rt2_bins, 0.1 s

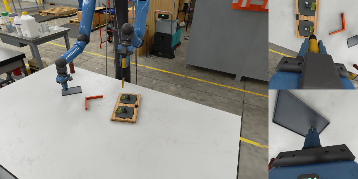R 559 -346 31, -3 -8 -100, 94 -35 0, 2. L 595 125 277, 28 -9 -96, -13 -99 5, 31. Base. Camera 1657 290 791, -83 -8 -55, -9 100 1

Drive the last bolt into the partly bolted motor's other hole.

0 124 140 129 144 128 134 254 120 113 124 117 132 131 255 128 128 128
